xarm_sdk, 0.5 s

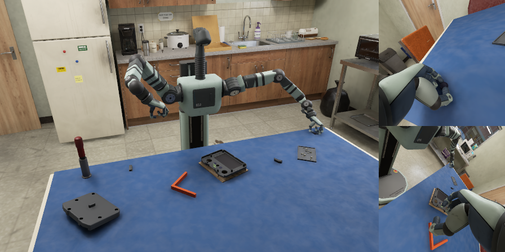R 413 -329 1037, 0 0 -100, 0 100 0, 18, tips 14 18 90, 14 60 92, 6 36 62, -8 34 55. L 377 663 758, 31 -38 -87, -77 -64 0, 7, tips 15 -25 90, 15 -52 91, 6 -37 58, -8 -34 52. Base. Camera 1678 -509 1615, -87 23 -44, 27 96 -3
right.set_servo_cartesian([413.2, -328.8, 1037.2, 180.0, 0.2, 179.8])
right.set_gripper_position(188)
right.move_thumb(13.8, 18.1, 90.4)
right.move_index(13.9, 60.4, 91.8)
right.move_middle(5.6, 36.4, 61.7)
right.move_ring(-8.3, 33.5, 55.3)
left.set_servo_cartesian([377.0, 663.0, 757.9, 179.9, -29.3, -50.0])
left.set_gripper_position(75)
left.move_thumb(14.7, -24.8, 90.1)
left.move_index(14.8, -52.3, 91.3)
left.move_middle(5.5, -36.8, 58.1)
left.move_ring(-8.2, -33.5, 52.4)
base.move(0.0, 0.0, 0.0)

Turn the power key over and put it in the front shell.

right.set_servo_cartesian([413.3, -328.3, 1037.3, 179.9, 0.2, 179.8])
right.set_gripper_position(189)
right.move_thumb(14.0, 18.4, 90.4)
right.move_middle(5.7, 36.8, 61.5)
right.move_ring(-8.4, 33.6, 54.8)
left.set_servo_cartesian([376.0, 663.0, 765.4, 179.8, -26.5, -50.3])
left.set_gripper_position(42)
left.move_thumb(14.6, -26.8, 89.3)
left.move_index(14.8, -49.5, 90.5)
left.move_middle(5.5, -36.8, 57.2)
left.move_ring(-8.2, -34.5, 50.8)
base.move(0.0, -0.2, 0.0)
